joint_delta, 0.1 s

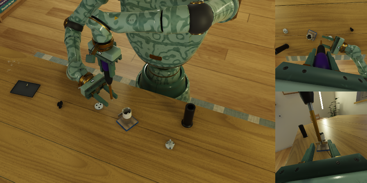R joints 14 41 -30 108 -75 42 -93, 444 -97 79, 34 93 -14, 94 -34 0, 44. L joints 124 -5 -103 80 146 -96 93, 448 -89 254, -1 1 -100, -28 -96 0, 35. Torso joints 264. Base. Camera 1075 285 989, -60 -25 -76, -37 93 -1

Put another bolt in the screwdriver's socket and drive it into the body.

L503501502497505496499466
